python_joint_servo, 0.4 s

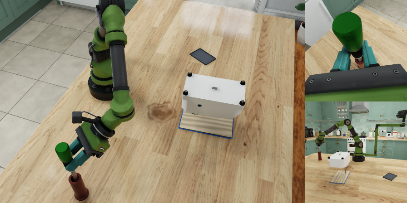R joints 38 27 -21 97 -73 64 -90, 142 -489 211, -53 -63 -57, -77 64 0, 30. Camera 497 -789 904, -22 63 -74, 94 34 0
arm.servo_j([0.657, 0.479, -0.370, 1.694, -1.279, 1.120, -1.565])
arm.gripper.move(0.030)

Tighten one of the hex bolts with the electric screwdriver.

arm.servo_j([0.636, 0.368, -0.397, 1.524, -1.249, 1.320, -1.891])
arm.gripper.move(0.000)
